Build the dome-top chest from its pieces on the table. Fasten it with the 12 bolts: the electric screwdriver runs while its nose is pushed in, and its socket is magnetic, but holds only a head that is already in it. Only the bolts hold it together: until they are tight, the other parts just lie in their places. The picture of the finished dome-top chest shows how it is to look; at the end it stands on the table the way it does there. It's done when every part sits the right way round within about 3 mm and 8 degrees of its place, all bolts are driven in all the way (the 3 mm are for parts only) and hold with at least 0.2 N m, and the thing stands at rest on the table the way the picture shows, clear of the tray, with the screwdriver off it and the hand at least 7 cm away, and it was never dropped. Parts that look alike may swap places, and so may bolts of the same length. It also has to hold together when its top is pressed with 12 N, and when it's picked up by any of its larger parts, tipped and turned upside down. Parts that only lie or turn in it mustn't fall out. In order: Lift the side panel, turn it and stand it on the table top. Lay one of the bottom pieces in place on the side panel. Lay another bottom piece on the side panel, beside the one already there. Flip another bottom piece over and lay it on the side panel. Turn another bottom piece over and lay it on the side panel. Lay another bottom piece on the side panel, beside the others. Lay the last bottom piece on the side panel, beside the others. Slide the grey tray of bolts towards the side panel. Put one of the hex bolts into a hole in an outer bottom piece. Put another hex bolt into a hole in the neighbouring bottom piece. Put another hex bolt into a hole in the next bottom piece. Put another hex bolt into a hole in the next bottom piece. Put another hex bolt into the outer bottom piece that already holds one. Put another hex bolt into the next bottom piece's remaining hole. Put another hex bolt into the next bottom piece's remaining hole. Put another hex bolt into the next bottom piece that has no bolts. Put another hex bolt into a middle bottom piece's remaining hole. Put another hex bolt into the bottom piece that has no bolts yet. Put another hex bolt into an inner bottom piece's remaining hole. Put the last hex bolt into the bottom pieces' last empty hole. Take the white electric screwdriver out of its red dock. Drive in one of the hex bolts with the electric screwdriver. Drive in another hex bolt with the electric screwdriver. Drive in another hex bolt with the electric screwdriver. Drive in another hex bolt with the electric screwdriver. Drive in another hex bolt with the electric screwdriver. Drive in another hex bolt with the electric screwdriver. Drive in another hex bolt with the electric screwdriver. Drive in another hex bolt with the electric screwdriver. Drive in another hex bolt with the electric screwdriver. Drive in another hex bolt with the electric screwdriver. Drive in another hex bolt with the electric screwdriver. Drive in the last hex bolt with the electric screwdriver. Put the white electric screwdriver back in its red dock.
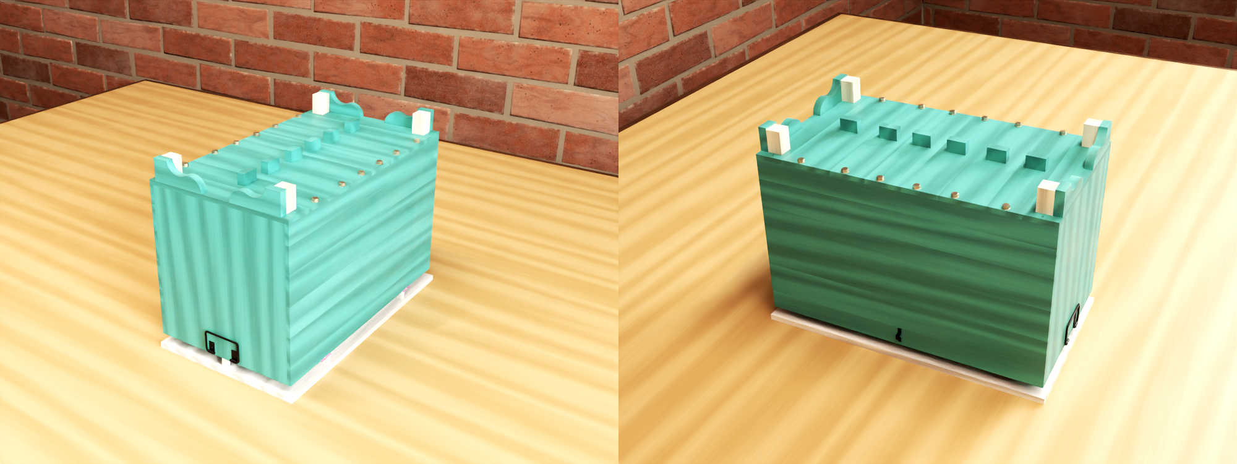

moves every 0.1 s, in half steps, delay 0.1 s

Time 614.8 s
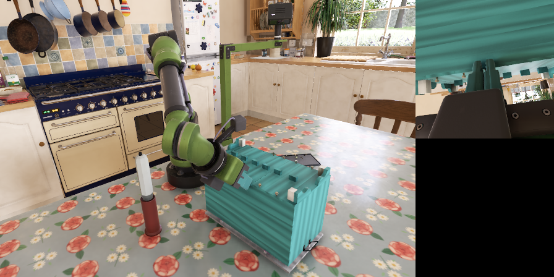C523 R517579374554570547434500575006e472505415

hold
hold
hold
hold
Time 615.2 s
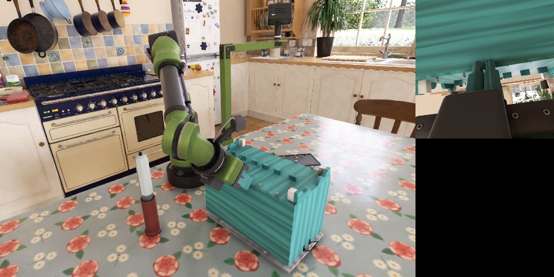C523 R517579374554570547434500575006e472505415

hold
hold
hold
hold
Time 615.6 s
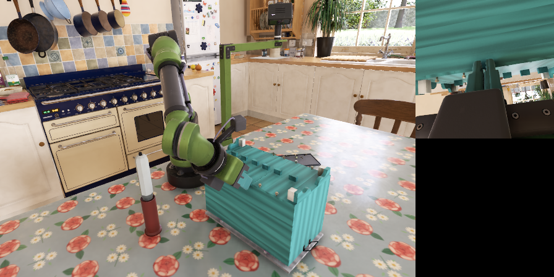C523 R517579374554570547434500575006e472505415

hold
hold
hold
hold
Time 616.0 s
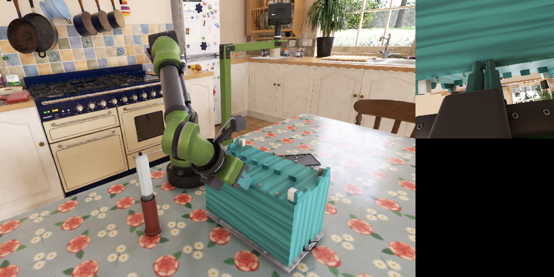C523 R517579374554570547434500575006e472505415

hold
hold
hold
hold
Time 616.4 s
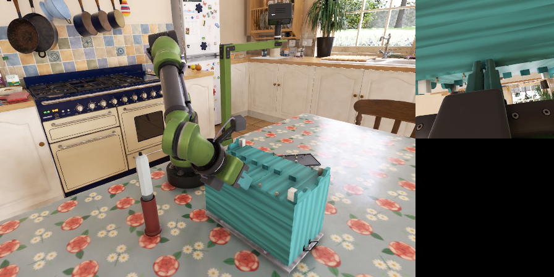C523 R517579374554570547434500575006e472505415

hold
hold
hold
hold
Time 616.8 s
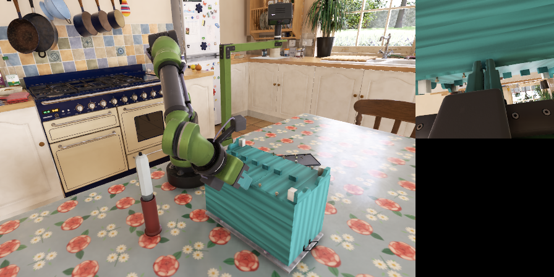C523 R517579374554570547434500575006e472505415

R500500500500500500515
R500500500500500500504
hold
hold
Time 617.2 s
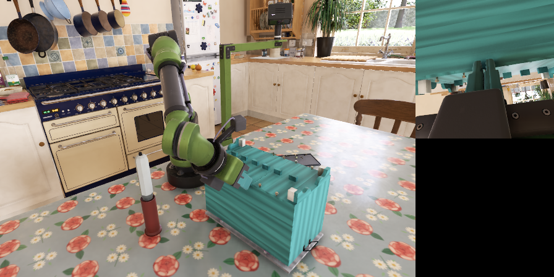C523 R517579374554570547434500575006e472505415

hold
hold
hold
hold
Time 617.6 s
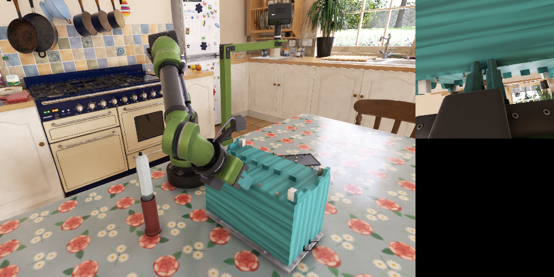C523 R517579374554570547434500575010e472505415

hold
hold
hold
hold
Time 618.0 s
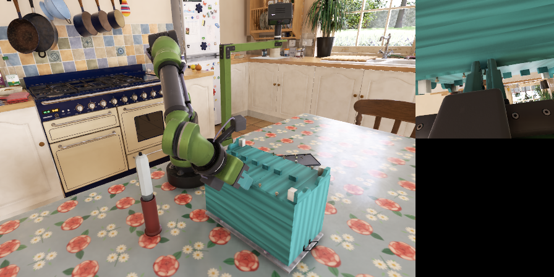C523 R517579374554570547434500575010e472505415

hold
hold
R497490498
R491472491
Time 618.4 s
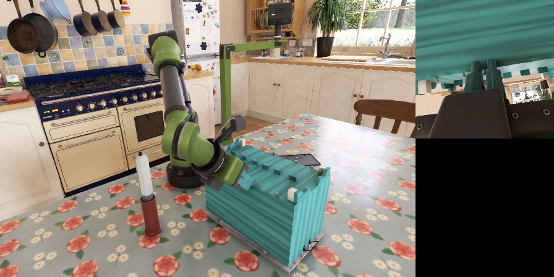C523 R517579374554570547434500575010e472505415

R493450492499500504500
R504432505501498516500
R522434524503498527500
R545454547504500538500
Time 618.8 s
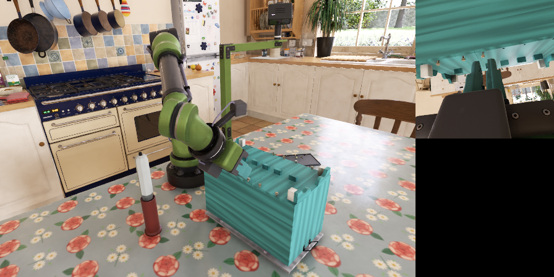C523 R516569373550572548433497575010e473503418

R560476564503502544500
R565490570500502544500
R564498569499502542500
R564504572499504539500
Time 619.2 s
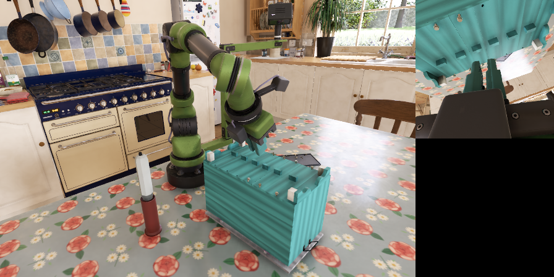C523 R528562385527584548438477575010e481499427

R563506573497504538500
R562510575494504538500
R560514577493506537500
R559520575492506534500
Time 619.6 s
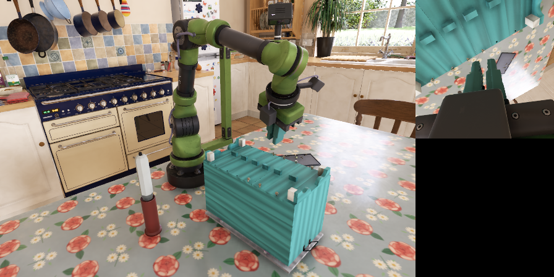C523 R541564401503589545449463578010e488498432

R558526577494506532500
R557530579492508531500
R554532579489508532500e549518494
R553534581489508529500
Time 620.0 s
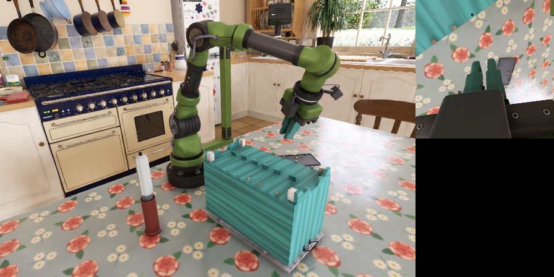C523 R553569418483590540463456582010e498500433

R550538581487508528500
R549538583486508527500
R546540583484510525500
R546540583485510524500
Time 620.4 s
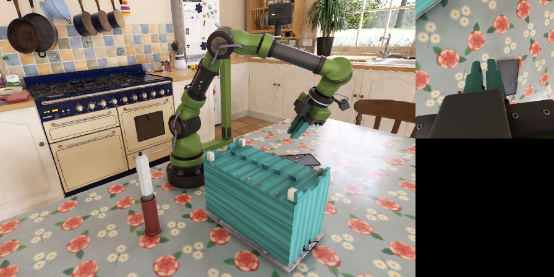C523 R564577436465588532477458588010e511505434

R543542584483512523500
R542544585482512521500
R542546585481512519500
R540548584480512517500
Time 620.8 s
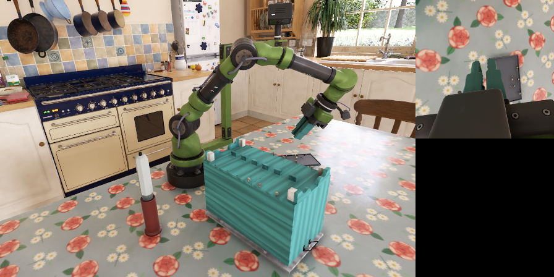C523 R573586454452584525491467594010e526514440

R536552586480512517500
R535554585478514516500
R531560580478514513500
R524566569478512513500
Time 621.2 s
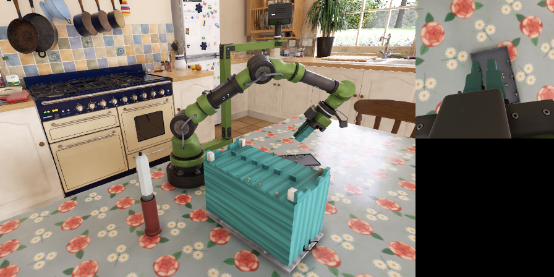C523 R580597473443581516504482598010e540527451

R516566549480508510500
R508556523484506508500e523554522
R501538506491504506500
R500518497
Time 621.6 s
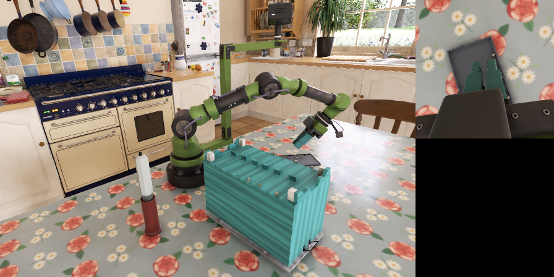C523 R584610484437577508511498599010e548542461

R501504498
hold
R500500500
hold
hold
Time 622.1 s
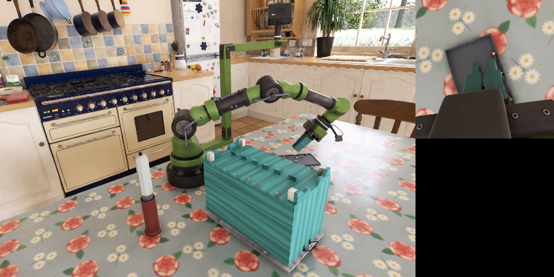C523 R584612484437577508512499599010e549544461

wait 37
R500502500
R502512501
R502524501
R500530503
R500530500
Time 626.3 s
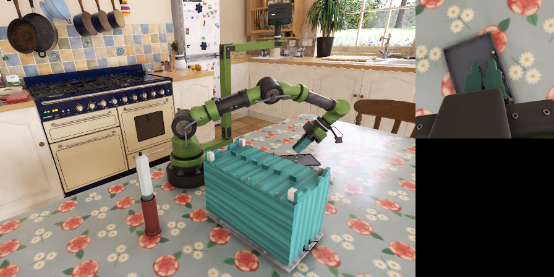C523 R584615484437577508512499599010e549545461

R500522500
R500514500
R500508500
R500508500
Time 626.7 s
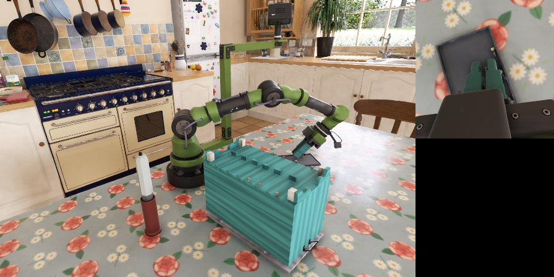C523 R584620484437577508512499599010e550548462

R500506500
R500504500
hold
hold
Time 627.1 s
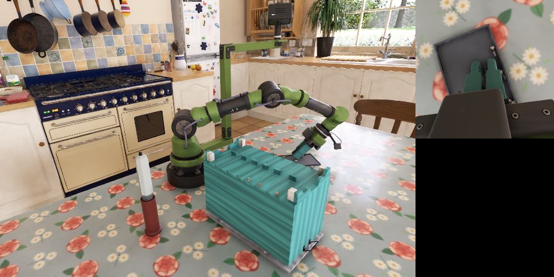C523 R584621484437577508512499599010e550549462

R500500500498500499490
hold
R500500500500500500500
hold
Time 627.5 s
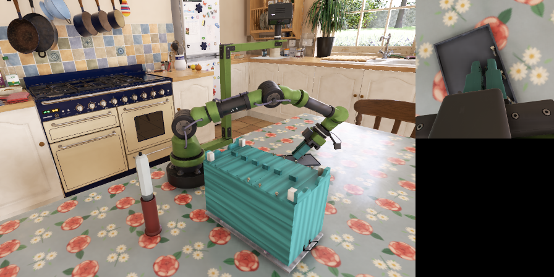C523 R584621484437577508512500599010e550548462

hold
hold
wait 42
R500490500
R500472500
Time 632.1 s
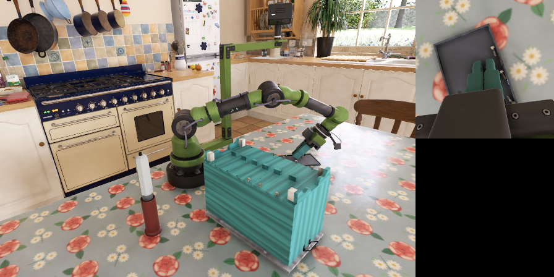C523 R584621484437577508512500599006e550549462

R498448496503496500500
R493426490509490501500
R487420481516478502500
R478432469526466502500
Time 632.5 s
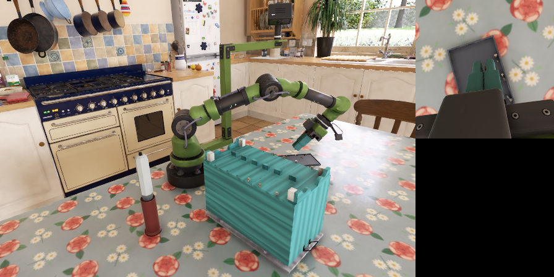C523 R583609482436577508507495600006e548542461

R473448463530456502500
R471460459532452504500
R471466462532448504500
R472472460532448504500
